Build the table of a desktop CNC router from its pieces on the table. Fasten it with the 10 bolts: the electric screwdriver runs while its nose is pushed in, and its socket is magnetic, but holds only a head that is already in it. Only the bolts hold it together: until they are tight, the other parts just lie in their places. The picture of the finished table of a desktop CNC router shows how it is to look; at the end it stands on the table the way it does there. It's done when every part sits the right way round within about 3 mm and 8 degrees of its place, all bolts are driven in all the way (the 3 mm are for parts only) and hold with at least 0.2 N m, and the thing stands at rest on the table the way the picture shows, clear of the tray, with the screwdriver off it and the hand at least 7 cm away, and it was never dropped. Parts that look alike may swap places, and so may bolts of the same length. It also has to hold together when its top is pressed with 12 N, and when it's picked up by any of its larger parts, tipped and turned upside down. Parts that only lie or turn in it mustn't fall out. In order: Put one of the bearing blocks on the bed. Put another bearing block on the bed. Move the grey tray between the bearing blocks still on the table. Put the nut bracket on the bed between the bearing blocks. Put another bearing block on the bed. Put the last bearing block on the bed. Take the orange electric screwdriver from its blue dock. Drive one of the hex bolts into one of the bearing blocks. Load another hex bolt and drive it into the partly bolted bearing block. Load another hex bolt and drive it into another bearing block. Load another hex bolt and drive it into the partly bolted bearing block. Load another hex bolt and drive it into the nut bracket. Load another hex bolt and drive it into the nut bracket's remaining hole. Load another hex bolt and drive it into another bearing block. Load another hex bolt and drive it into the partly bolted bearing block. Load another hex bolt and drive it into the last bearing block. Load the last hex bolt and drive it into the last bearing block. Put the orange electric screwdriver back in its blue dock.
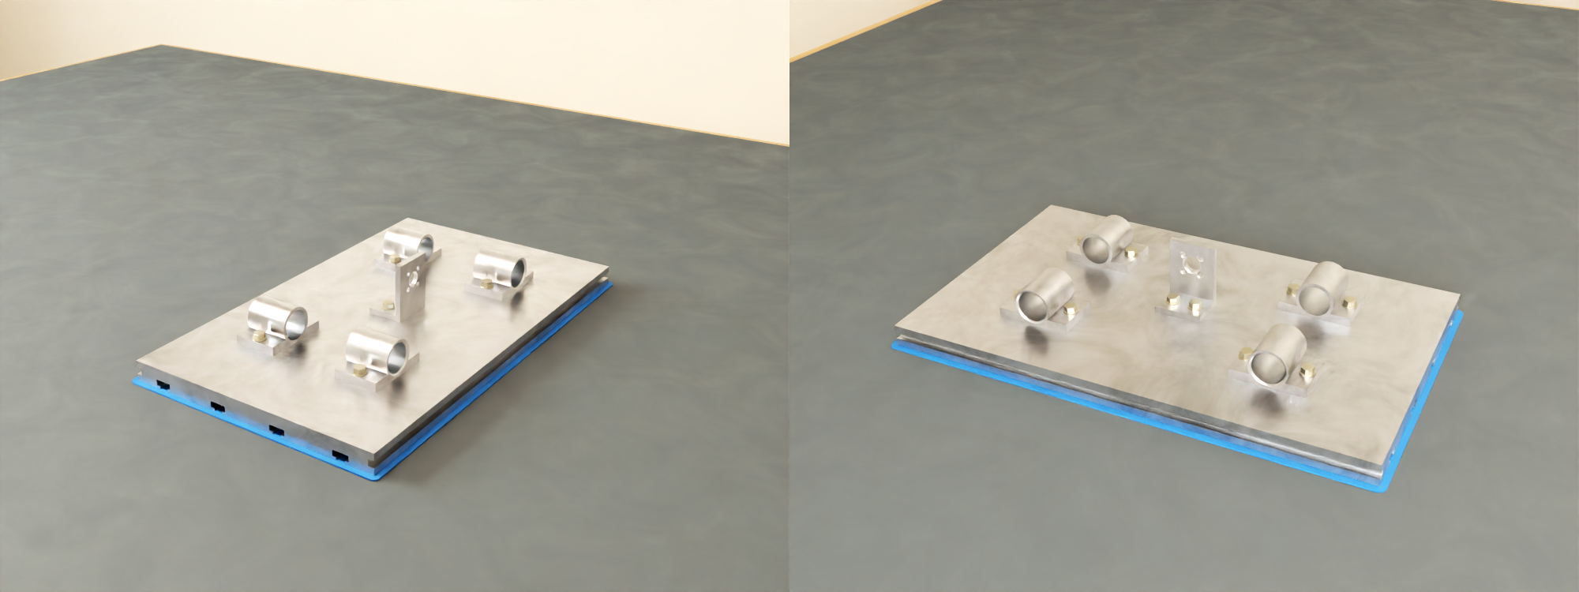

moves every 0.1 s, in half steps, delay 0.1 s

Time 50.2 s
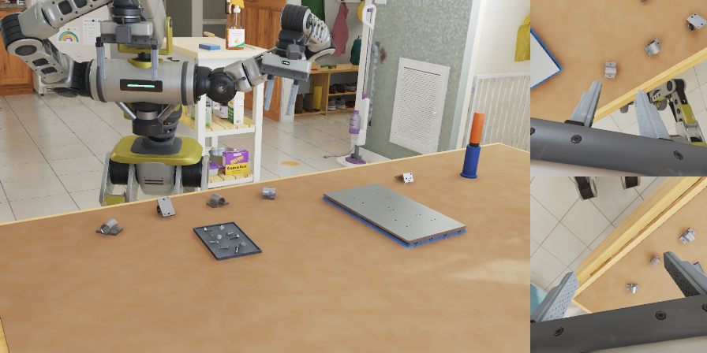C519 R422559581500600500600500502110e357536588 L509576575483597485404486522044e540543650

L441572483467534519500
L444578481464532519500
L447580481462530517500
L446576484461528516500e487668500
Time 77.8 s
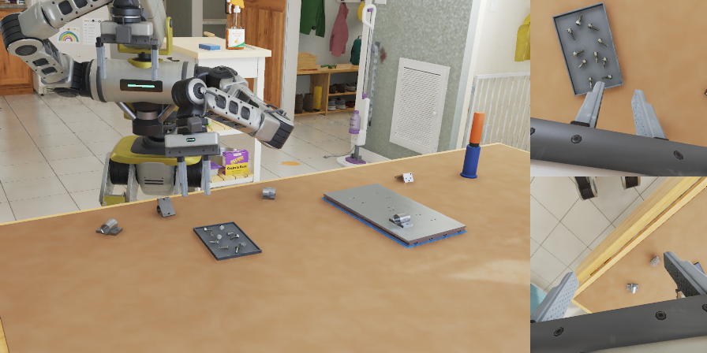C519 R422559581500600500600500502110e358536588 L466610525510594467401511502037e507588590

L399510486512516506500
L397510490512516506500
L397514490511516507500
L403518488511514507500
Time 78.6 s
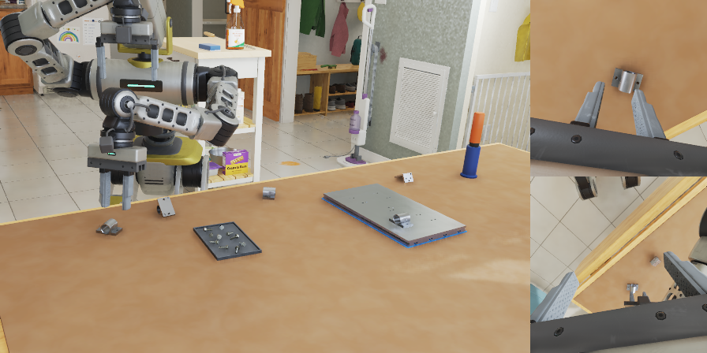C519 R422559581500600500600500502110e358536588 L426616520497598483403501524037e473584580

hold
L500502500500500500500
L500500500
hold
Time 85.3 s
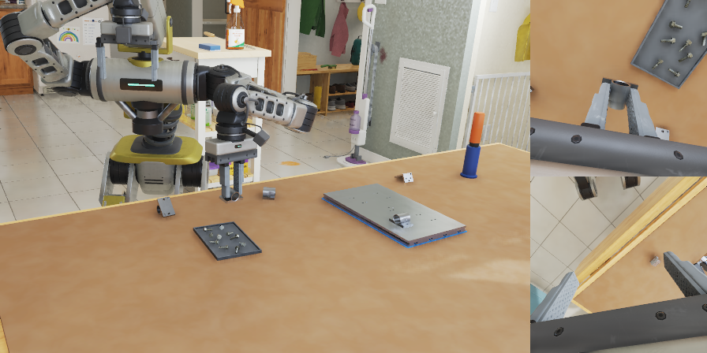C519 R422559581500600500600500502110e357536587 L489615544504600494426499433023e527581604

L598500539502458499500
L597496538502456499500
L598496539503456498500
L601500540503458498500
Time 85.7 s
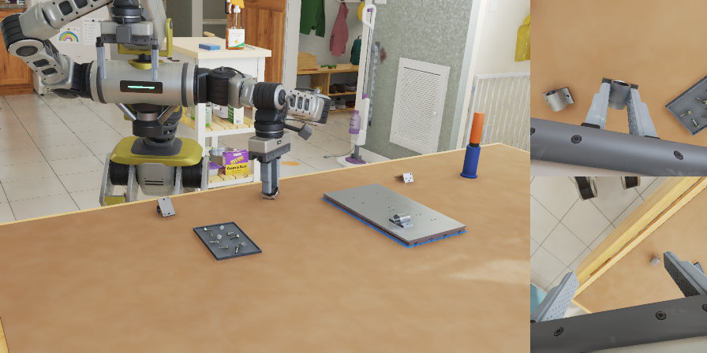C519 R422559581500600500600500502110e358537588 L511614553506600497452501412023e536579617

L601498540502458496500
L604498540501456494500
L604500540501456494500e517484550
L602502541501458494500
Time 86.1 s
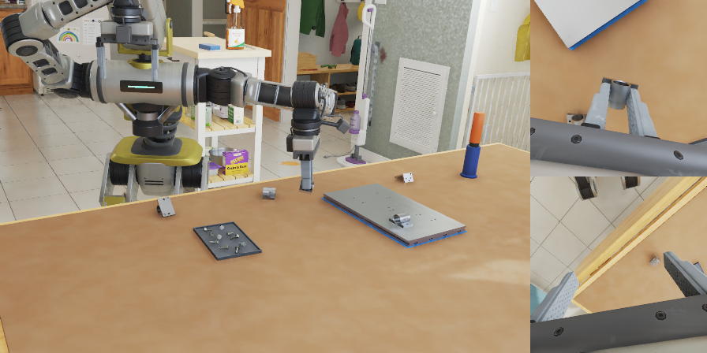C519 R422559581500600500600500502110e358537588 L533614562509600501483503401023e542578629

L602504541501458494500
L602504541501456494500
L600502538498456494500
L594504535498458494500
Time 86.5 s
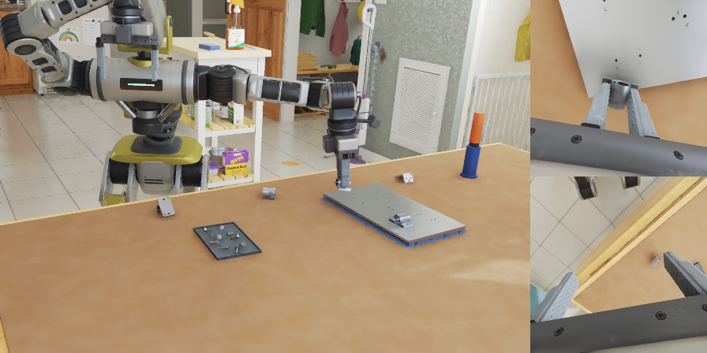C519 R422559581500600500600500502110e357536587 L556615571512599505517503401023e545575638

L590512533499462493500
L583518531499466493500
L562522523499474496500
L538524513499482496500
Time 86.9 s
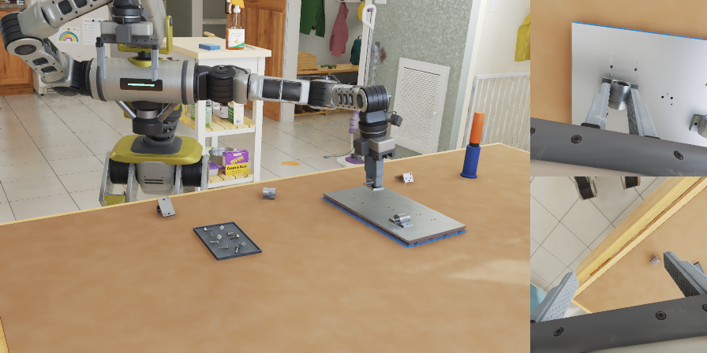C519 R422559581500600500600500502110e357536587 L576617578514599508545501411023e545575641

L517520505
L504512502
L498504501500500500500
hold
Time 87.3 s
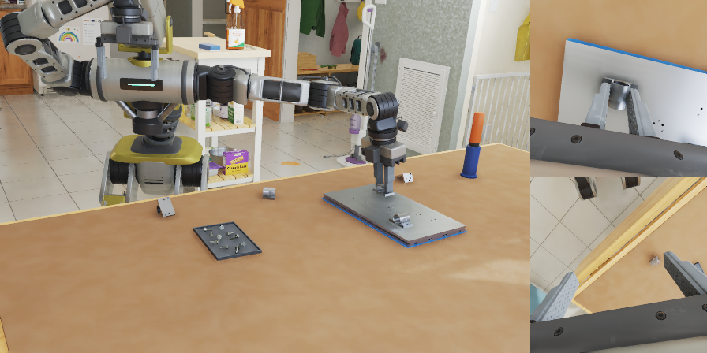C519 R422559581500600500600500502110e357536587 L581621580515598509552500415023e545575642

hold
L500500500
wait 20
L499504498
L496506498
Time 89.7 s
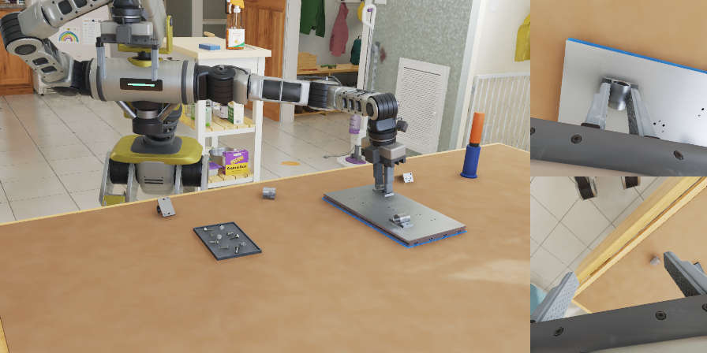C519 R422559581500600500600500502110e357536587 L581621580515598509552500415023e545575642

L496508498
L499508498
L499506498
hold
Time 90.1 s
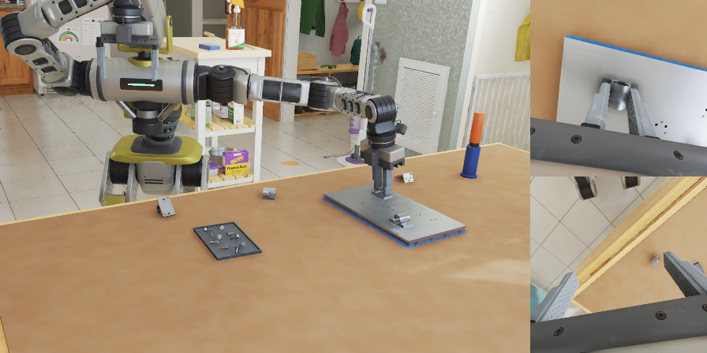C519 R422559581500600500600500502110e357536587 L580623580515598509552500415023e545575642

L500502500
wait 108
L500504500500500500514
L500504500500500500511
hold
hold
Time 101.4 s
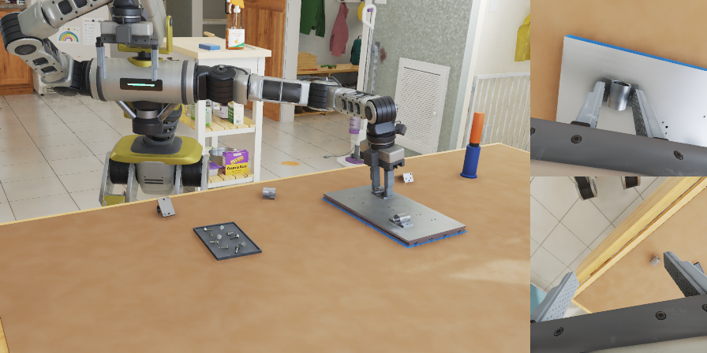C519 R422559581500600500600500502110e357536587 L580624580515598509552500415034e545575642

L500498500
L500492500
L499484498
L496474495
L491466492500502500500
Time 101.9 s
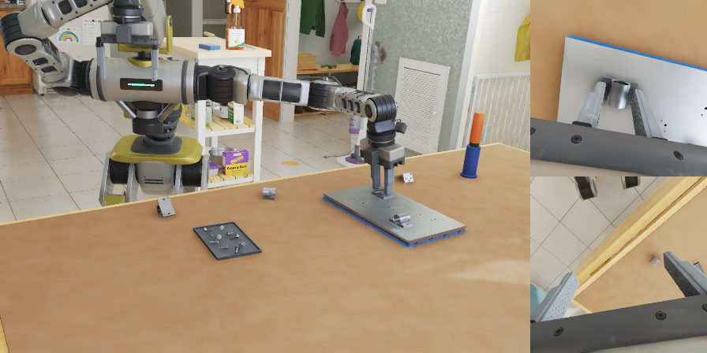C519 R422559581500600500600500502110e357536587 L580622580515598509552500415034e545575642

L479460483498510501500
L463462473500518503540
L444468458500528503540
L426476449500536503540
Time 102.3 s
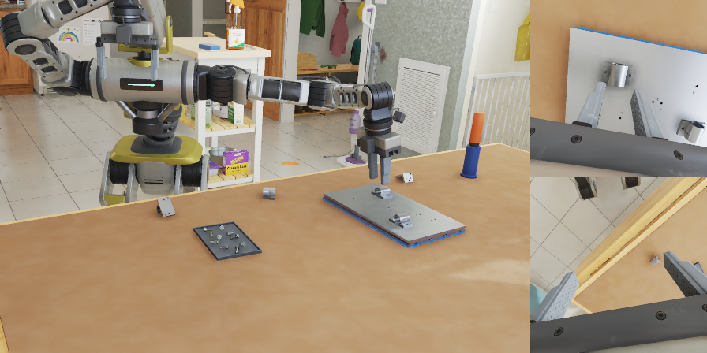C519 R422559581500600500600500502110e357536587 L575614576515599508546500411040e545575639

L416482446498542501539
L414486446497544502500e492498471
Re501504502 L412490445497544502500
L411494443498544501500e486502457
